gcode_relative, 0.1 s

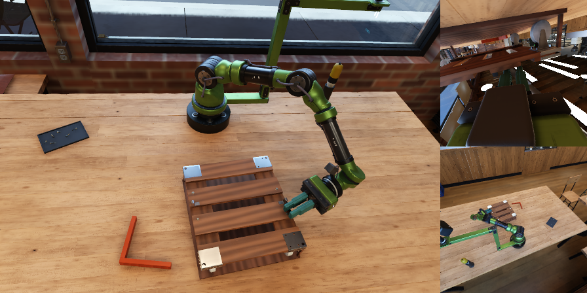R 473 180 91, 36 -92 -17, 93 37 0, 14. Camera 837 -120 778, -66 14 -74, 12 99 8

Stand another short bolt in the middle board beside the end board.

G91 G1 X-1.1 Y0.9 Z5.1 A0.4 B0.0 C0.1 S13.9
